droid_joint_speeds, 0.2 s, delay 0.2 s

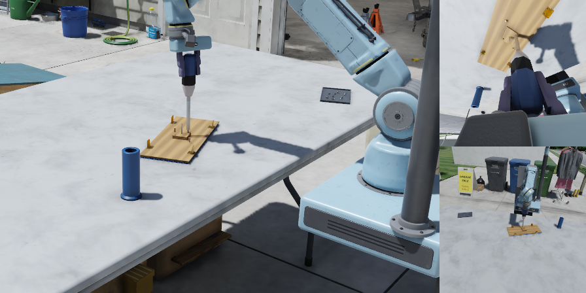R joints -10 43 -10 73 -15 89 -5, 638 57 190, -16 6 -98, -40 -92 1, 33. Torso joints 459. Base. Camera -467 1405 680, 55 -75 -37, -80 -60 4

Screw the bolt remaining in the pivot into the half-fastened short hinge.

[0.00, 0.00, 0.00, 0.00, 0.00, 0.00, 0.00, 1.00, 0.000, 0.000, 0.000, 0.00]
